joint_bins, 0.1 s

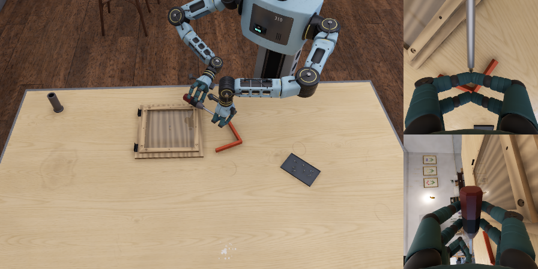R joints 50 55 -99 124 -38 -71 -73, 498 -154 864, 97 9 -21, -21 0 -98, 25, tips 19 -20 131, 19 22 130, -19 21 130, -19 -20 130. L joints 80 14 -89 74 81 -86 55, 516 26 851, 0 0 -100, -100 9 0, 0, tips 19 5 108, 19 -5 108, -19 -5 109, -19 6 109. Torso joints 659. Base. Camera 1314 446 1995, -49 -33 -81, -57 82 1

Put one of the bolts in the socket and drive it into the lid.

128 127 128 127 128 128 127 24 128 128 128 128 128 128 128 128 128 128 128 128 128 128 128 128 128 128 128 0 128 128 128 128 128 128 128 128 128 128 128 128 128 128 128 128
